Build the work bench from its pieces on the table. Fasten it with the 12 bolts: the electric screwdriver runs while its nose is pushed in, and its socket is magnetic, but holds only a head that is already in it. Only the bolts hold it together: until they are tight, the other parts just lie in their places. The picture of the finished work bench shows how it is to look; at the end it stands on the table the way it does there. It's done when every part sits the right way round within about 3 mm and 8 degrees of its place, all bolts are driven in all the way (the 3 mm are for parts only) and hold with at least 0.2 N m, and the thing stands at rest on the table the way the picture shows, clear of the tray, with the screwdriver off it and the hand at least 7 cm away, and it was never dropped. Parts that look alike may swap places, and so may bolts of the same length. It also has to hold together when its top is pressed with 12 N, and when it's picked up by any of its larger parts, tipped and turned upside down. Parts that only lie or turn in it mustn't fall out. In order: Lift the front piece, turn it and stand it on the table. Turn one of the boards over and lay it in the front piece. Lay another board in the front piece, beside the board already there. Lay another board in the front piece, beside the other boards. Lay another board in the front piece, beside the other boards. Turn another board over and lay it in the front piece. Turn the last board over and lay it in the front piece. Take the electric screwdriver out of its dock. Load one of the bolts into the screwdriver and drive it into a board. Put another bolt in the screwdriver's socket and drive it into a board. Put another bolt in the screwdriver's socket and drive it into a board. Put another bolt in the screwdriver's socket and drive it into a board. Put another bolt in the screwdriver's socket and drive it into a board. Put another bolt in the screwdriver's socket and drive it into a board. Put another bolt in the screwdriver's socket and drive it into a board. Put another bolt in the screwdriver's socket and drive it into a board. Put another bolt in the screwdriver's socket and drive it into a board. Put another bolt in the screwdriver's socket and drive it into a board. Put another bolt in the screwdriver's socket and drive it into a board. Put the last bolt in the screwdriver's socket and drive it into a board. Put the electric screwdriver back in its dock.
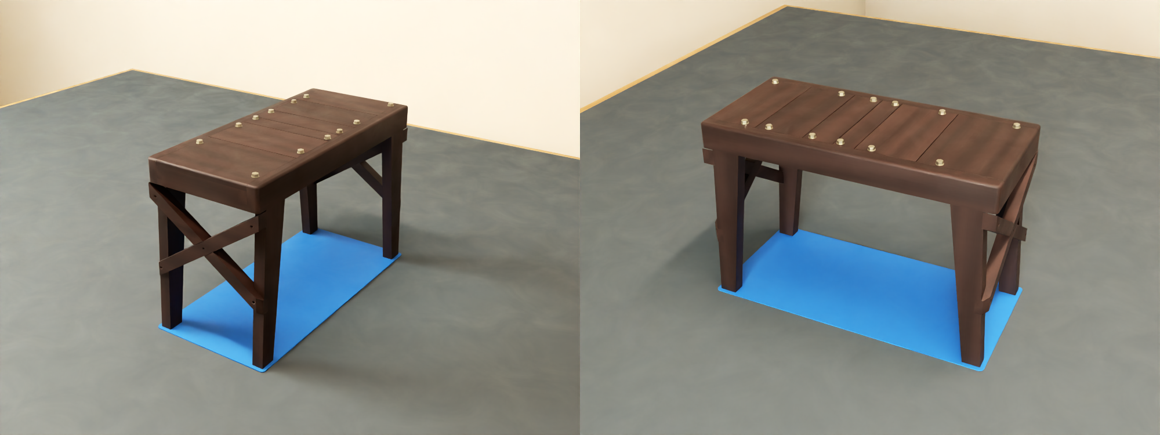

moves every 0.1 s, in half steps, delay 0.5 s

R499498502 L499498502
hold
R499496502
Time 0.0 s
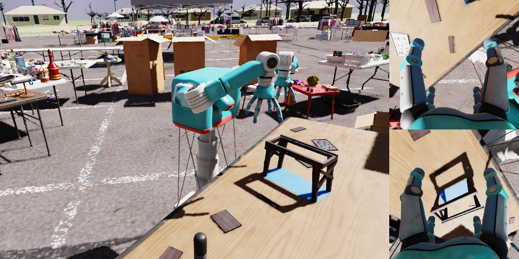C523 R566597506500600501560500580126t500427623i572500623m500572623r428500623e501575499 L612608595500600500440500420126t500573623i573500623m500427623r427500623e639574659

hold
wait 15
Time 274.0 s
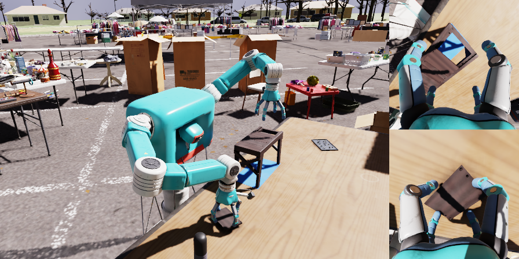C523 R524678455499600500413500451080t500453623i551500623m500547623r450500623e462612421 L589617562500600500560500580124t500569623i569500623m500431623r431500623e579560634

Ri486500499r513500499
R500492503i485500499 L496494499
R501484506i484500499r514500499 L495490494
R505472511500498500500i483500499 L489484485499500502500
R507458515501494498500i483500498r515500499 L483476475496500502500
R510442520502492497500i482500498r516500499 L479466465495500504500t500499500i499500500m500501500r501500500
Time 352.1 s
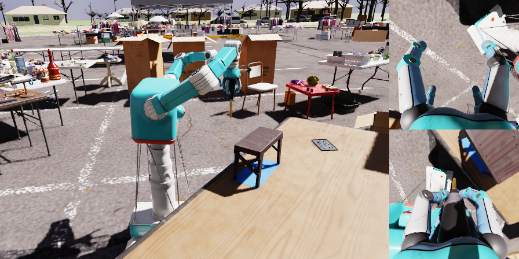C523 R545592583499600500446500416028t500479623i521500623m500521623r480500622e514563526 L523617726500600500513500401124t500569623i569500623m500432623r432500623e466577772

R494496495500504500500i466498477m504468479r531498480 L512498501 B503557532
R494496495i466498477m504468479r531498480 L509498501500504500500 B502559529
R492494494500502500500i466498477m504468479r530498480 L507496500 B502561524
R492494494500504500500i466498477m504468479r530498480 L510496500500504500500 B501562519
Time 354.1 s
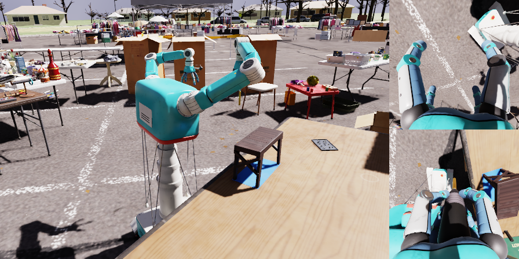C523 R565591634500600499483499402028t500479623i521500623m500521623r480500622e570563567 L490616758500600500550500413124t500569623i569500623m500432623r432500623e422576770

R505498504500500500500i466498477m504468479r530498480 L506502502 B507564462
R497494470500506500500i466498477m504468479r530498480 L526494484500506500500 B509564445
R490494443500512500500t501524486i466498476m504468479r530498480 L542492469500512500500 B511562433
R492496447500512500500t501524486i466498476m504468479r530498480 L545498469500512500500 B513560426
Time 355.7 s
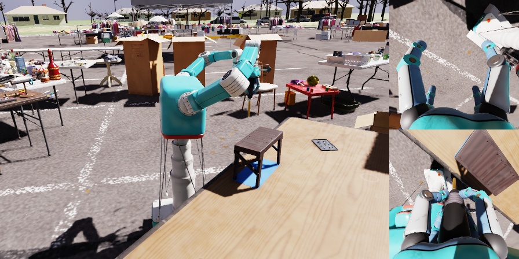C523 R565592576499600500427500432028t500479623i520500623m500521623r480500622e529567517 L579617720500600500488500401124t500569623i569500623m500432623r432500623e535576770

R495494486t501524486i466498476m504468479r530498480 L495498486 B531518391
R497494488t501524486i466498476m504468479r530498480 L493496490 B531515393
R498496489t501524486i466498476m504468479r530498480 L489496495500498500500 B530511397
R503496490499498502500t501524486i466498476m504468479r530498480 L490496497 B530509400
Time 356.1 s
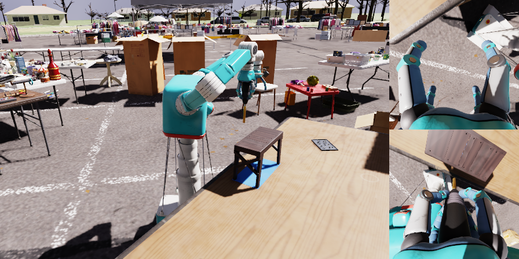C523 R554592555500600500412500452028t500479623i520500623m500520623r480500622e503569509 L604616690500600500463500407124t500569623i569500623m500432623r432500623e576575751

R503496492499496502500t501524486i466498476m504468479r530498480 L490498500498496499500 B529506404
R505496494500496500500t501524486i466498477m504468479r530498481 L492498504498496499500 B527503410
R507494493500496497500t501524486i466498477m504468479r530498481 L491496509500496500500 B525501421
R521494495498492499500t501524486i466498477m504468479r530498481 L492496521500492500500 B522498435
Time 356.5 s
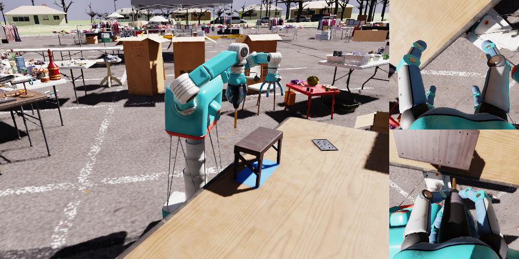C523 R541591539500600500403500474028t500479623i520500623m500520623r480500622e480569508 L621616659500600500442500418124t500569623i569500623m500432623r432500623e609574726

R532494496500490500500t501524486i466498477m504468479r530498481 L496498532500490500500 B519496447
R536496499500490500500t501524486i466498477m504468479r529498481 L500498537500488500500 B516495460
R538496498500488500500t501524486i466498477m504468479r529498481 L501496540500488500500 B513493474
R538494498500488500500t501524486i466498477m504468479r529497481 L501496543500490500500 B509492483
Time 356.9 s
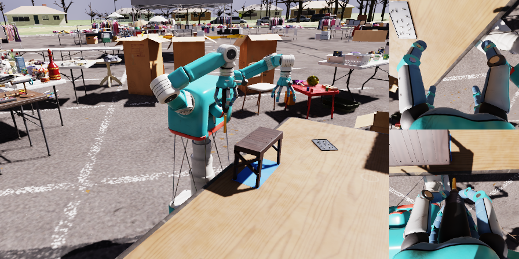C523 R526592527499600500400499494028t500479623i520500623m500520623r480500622e461569513 L629617629500600500428500431124t500569623i569500623m500432623r432500623e634574698

R534494500500490500500t501524486i466498477m504468479r529497481 L501496540500490500500 B506491492
R528494503498492499500t501524486i466498477m504468479r529497481 L499494536500490500500
R522494501498492499500t501524486i466498477m504468479r529497481 L498496526500492500500
R513494502t501524486i466498477m504468479r529497481 L500498517
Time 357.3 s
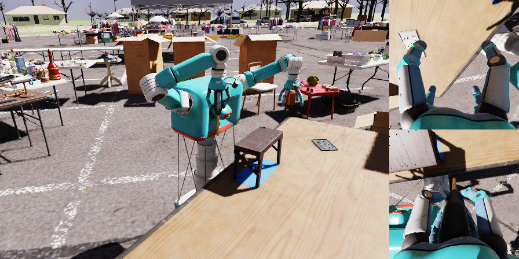C523 R522592520500600500400500502028t500479623i520500623m500520623r480500622e457568515 L632617614500600500423500437124t500569623i569500623m500432623r432500623e646574684

R506496502t501524486i466498477m504468479r529497481 L499498509
Rt501524486i466498476m504468479r529497481
Rt501524486i466498476m504468479r529497481
Rt501524486i466498476m504468479r529497481
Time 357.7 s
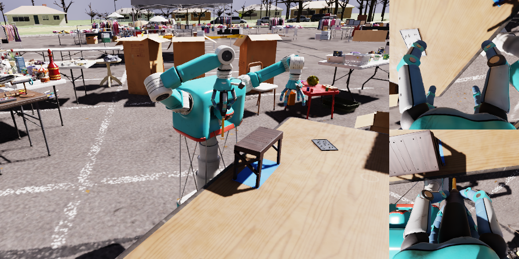C523 R529592518500600500400500497028t500479623i520500623m500520623r480500622e463567514 L634616618500600500426500433124t500569623i569500623m500432623r432500623e647574689

Rt501524486i466498476m504468479r529497481
Rt501524486i466498476m504468479r529497481
Rt501524486i466498476m504468479r529497481
Rt501524486i466498476m504468479r529497481 L499498502 B500500500
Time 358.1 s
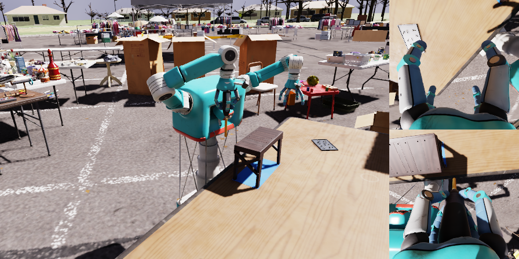C523 R530592518500600500400500495028t500479623i520500623m500520623r480500622e464567514 L634617619500600500427500432124t500569623i569500623m500432623r432500623e647574690

Rt501524486i466498476m504468479r529497481
Rt501524486i466498476m504468479r529497481
Rt501524486i466498476m504468479r529497481
R500496500t501524486i466498476m504468479r529497481
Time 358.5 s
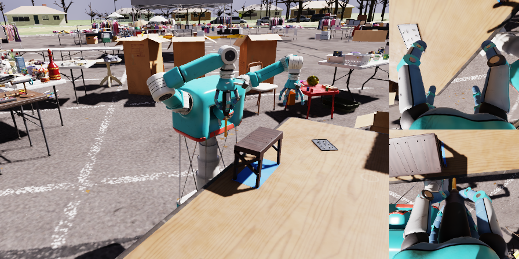C523 R530592519500600500400500495028t500479623i520500623m500520623r480500622e464567514 L634617619500600500427500432124t500569623i569500623m500432623r432500623e647574690

Rt501524486i466497476m504469479r529497481
Rt501524486i466497476m504469479r529497481
Ri466497476m504469479r529497481
Ri466497476m504469479r529497481
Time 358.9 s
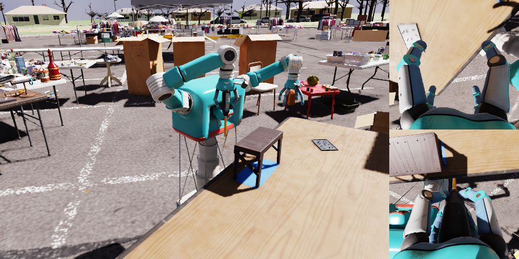C523 R530592519500600500400500495028t500479623i520500623m500520623r480500622e464567514 L634617619500600500426500432124t500569623i569500623m500432623r432500623e647574690

Ri466497476m504469479r529497481
Ri466497476m504469479r529497481
Rt501524485i466497476m504469479r529497481
Rt501524485i466497476m504469479r529497481
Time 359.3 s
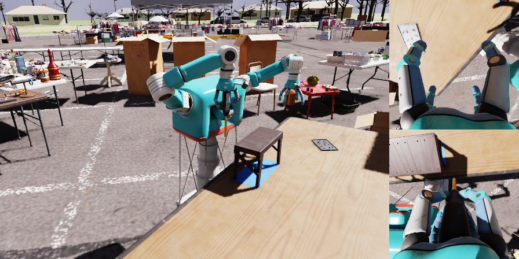C523 R530592518500600500400500495028t500479623i520500623m500520623r480500622e464567514 L634617619500600500427500432124t500569623i569500623m500432623r432500623e647574690

Rt501524486i466497476m504469479r529497481
Rt501523487i466497476m504468479r529497481
Rt501523487i466497476m504468479r529497481
Rt501523486i466497476m504469479r529497481
Rt501523486i466497476m504469479r529497481
Rt501523486i466497476m504469479r529497481
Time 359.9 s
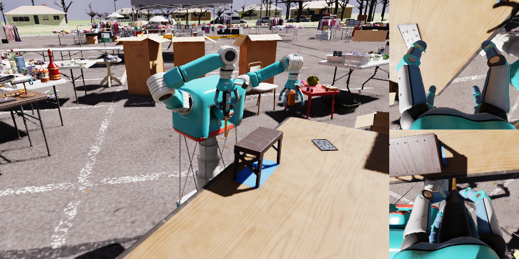C523 R530592518500600500400500495028t500480623i520500623m500520623r480500622e464567514 L634617619500600500427500432124t500569623i569500623m500432623r432500623e647574690

Rt501523486i466497476m504469479r529497481
Rt501523486i466497476m504469479r529497481
Rt501523486i466497476m504469479r529497481
Rt501523486i466497476m504469479r529497481
Rt501523486i466497476m504469479r529497481
Rt501523486i466497476m504469479r529497481
Rt501523486i466497476m504469479r529497481
Rt501523486i466497476m504469479r529497481
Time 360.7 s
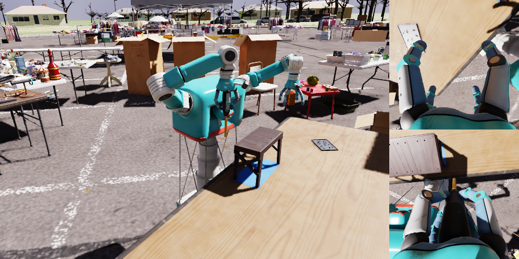C523 R530592518500600500400500495028t500479622i520500623m500520623r480500622e464567514 L634617619500600500427500432124t500569623i569500623m500432623r432500623e647574690

Rt501523486i466497476m504469479r529497481
Rt501523486i466497476m504469479r529497481
Rt501523486i466497476m504469479r529497481
Rt501523486i466497476m504469479r529497481
Rt501523486i466497476m504469479r529497481
Rt501523486i466497476m504469479r529497481
Rt501523486i466497476m504469479r529497481
Rt501523486i466497476m505469479r529497481
Rt501523486i466497476m505469479r529497481
Rt501523486i465497476m505469479r529497481
Rt501523486i465497476m505469479r529497481 Li503500499r497500499
Rt501523486i465497476m505469479r529497481 Lt500501500i508500497m500498500r492500497
Rt501523486i466497476m505469479r529497481 Lt500503500i520500491m500497500r481500492
Rt501523486i466497476m505469479r529497481 Lt500504500i522500489m500496500r480500490
Rt501523486i466497476m505469479r529497481 Li518500489r483500490
Rt501523486i466497476m505469479r529497481 Li510500492
Rt501523486i466497476m505469479r529497481 Li506500495r495500497
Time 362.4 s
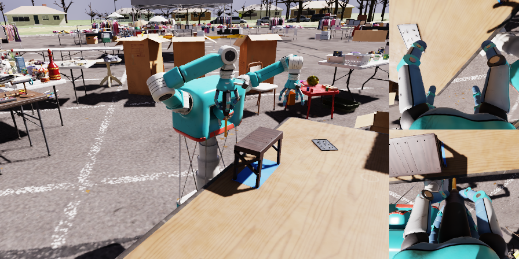C523 R530592518500600500400500495028t500479622i520500623m500520623r480500622e464567514 L634617619500600500427500432124t500569623i570500623m500431623r431500623e647574690

Rt501523486i466497476m505469479r529497481
Rt501523486i466497476m505469479r529497481 Li501500499r498500499
Rt501523486i466497476m505469479r529497481 L502498501500502500500t500498500i501500500m500502500r497500498
Rt501523486i466497476m505469479r529497481 L507504500500504500500t500494502i498500502m500508503r499500499
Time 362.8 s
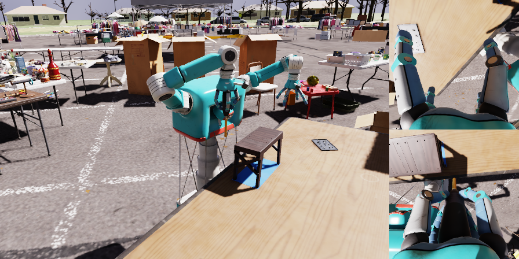C523 R530592518500600500400500495028t500479622i520500623m500520623r480500622e464567514 L634617619500600500427500432126t500573623i592500612m500427623r410500613e647574690

Rt501523486i466497476m505469479r529497481 L515514496500510500500t500491503i497500503m500514504r504500504
Rt501523486i466497476m505469479r529497481 L526524494500518500500t500489503i495500504m500517504
Rt501523486i466497476m505469479r529497481 L539536491500526500500t500494501i495500504m500510502r505500504
Rt501523486i466497476m505469479r529497481 L549546486500532500500t500494500i495500504m500509501r505500504
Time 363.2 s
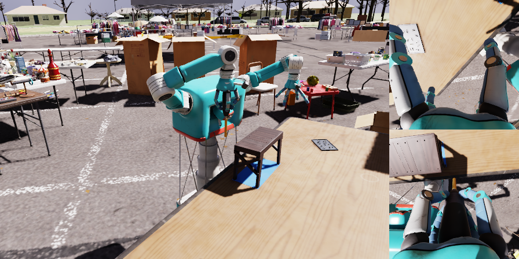C523 R530592518500600500400500495028t500479622i520500623m500520623r480500622e464567514 L634617619500600500426500433126t500573624i596500609m500427623r405500610e647574690

Rt501523486i466497476m505469479r529497481 L558554485500536500500t500499499i495500504m500502499r505500504
Rt501523486i466497476m505469479r529497481 L561558485498538499500t500496500i494500504m500506500r506500504
Rt501523487i466497477m505469479r529497482 L561560485498538499500t500498499i494500504m500502499
Rt501523487i466497477m505469479r529497482 L561562485500538500500t500493499i494500504m500507499
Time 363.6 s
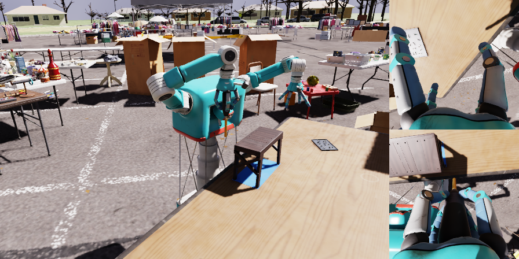C523 R530592518500600500400500495028t500479622i520500623m500520623r480500622e464567514 L640623618500600500418500442105t500562627i592500612m500443627r409500613e648577689

Rt501524486i466497476m505469479r529497482 L561562485500540500500t500496498i494500503m500503498r503500502
Rt501524486i466497476m505469479r529497482 L563560484498540499500t500493499i494500503m500508498r504500502
Rt501523486i466497476m505469479r529497482 L563558484498538499500t500495499m500504498r504500502e508528476
Rt501523487i466497477m505469479r529497482e500500500 L561560485498538499500t500490499i495500502m500510498r502500501
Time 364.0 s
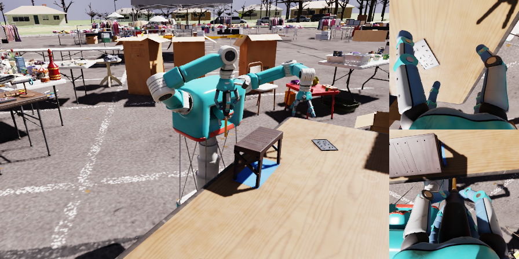C523 R530592518500600500400500495028t500479622i520500623m500520623r480500622e464567514 L653636614500600500406500467096t500558626i586500616m500448627r415500618e651585687

Rt501523487i466497477m505469479r529497482 L562560486498540499500t500490498i496500502m500508497r503500501e505532469
Rt501524486i466497476m505469479r529497482e503506500 L562562486500540500500t500487498m500513497r503500501
Rt501524486i466497476m505469479r528497482 L563554484498538499500t500487498m500513497
Rt501523486i466497476m505469479r528497482 L558562488501538498500t500489498m500512497r503500501
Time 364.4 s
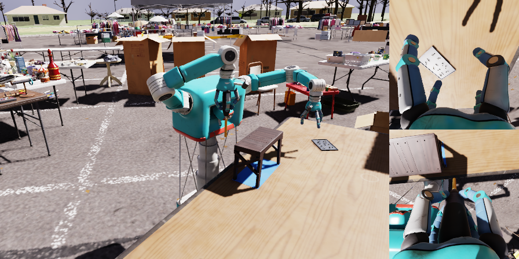C523 R530592518500600500400500495028t500480622i520500623m500520623r480500622e463567514 L667650611499600500400499496082t500551624i579500620m500455625r419500620e653592682

Rt501523487i466497476m505469479r528497482 L555550486500536497500t500494498
Rt501523486i466497476m505469479r528497482 L545544489498530499500t500497498
Rt501524486i466497476m505469479r528497482 L533532492498522499500m500501498
Rt501524486i466497476m505469479r528497482 L522520494498514499500t500499499
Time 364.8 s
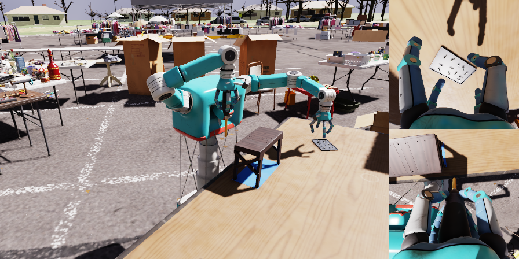C523 R530592518500600500400500495028t500480623i520500623m500520623r480500622e464568514 L681664607499600500403499525055t500536622i576500622m500467622r423500621e654601674

Rt501523486i466497476m505469479r528497482 L511510498500508500500t500499498m500500498
Rt501523487i466497476m505469479r528497482 L503502500500504500500
Rt501523486i466497476m505469479r528497482 Lt500499498m500501498
Rt501524486i466497476m505469479r528497482 L499496502t500499498m500501498
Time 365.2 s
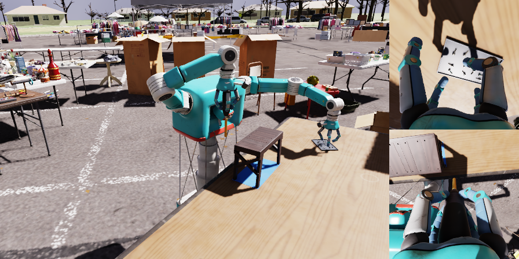C523 R530592518500600500400500495028t500480622i520500623m500520623r480500622e464567514 L691675605499600500411500546041t500530620i575500622m500475619r425500622e653608666

Rt501524486i466497476m505469479r528497482 Lt500498498m500503496
Rt501523486i466497476m505469479r528497482 Lt500493494m500509489
Rt501523487i466497476m505469479r528497482 Lt500491490
Rt501523486i466497476m505469479r528497482 Lt500493492
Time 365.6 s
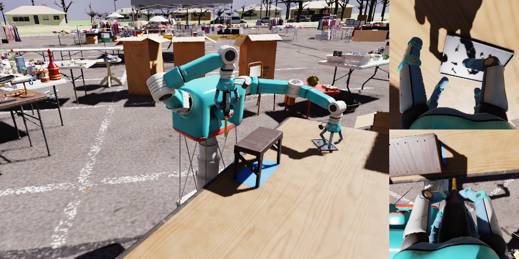C523 R530592518500600500400500495028t500480622i520500623m500520623r480500622e464567514 L693676604499600500413500549039t500528617i575500622m500476616r425500622e653609664

Rt501524486i466497476m505469479r528497482 Lt500497496m500501499
Rt501524486i466497476m505469479r528497482 Lt500494499m500505500
Rt501523486i466497476m505469479r528497482
Rt501523487i466497477m505469479r528497482
Rt501523486i466497476m505469479r528497482 Lt500497500m500504499
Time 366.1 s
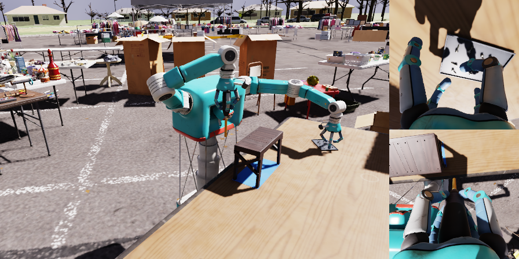C523 R530592518500600500400500495028t500479622i520500623m500520623r480500622e464567514 L693676604499600500413500549021t500519608i575500622m500484606r425500622e653609664

Rt501524486i466497476m505469479r528497482 Lt500497500m500503499
Rt501524486i466497476m505469479r528497482 Lm500503500
Rt501523486i466497476m505469479r528497482 Lt500497500m500503500
Rt501523487i466497477m505469479r528497482 Lm500503500
Rt501523486i466497476m505469479r528497482 Lt500497500m500503500
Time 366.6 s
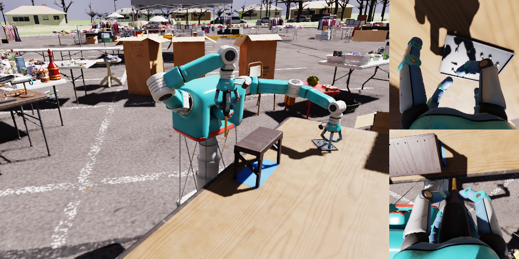C523 R530592518500600500400500495028t500479623i520500623m500520623r480500622e464567514 L693676604499600500413500549012t500514607i575500622m500488606r425500622e653609664

Rt501524486i466497476m505469479r528497482 Lm500503500
Rt501524486i466497476m505469479r528497482 Lt500498500
Rt501523486i466497476m505469479r528497482 Lt500503504i516500491m500494505r483500490
Rt501523487i466497477m505469479r528497482 Lt500504504
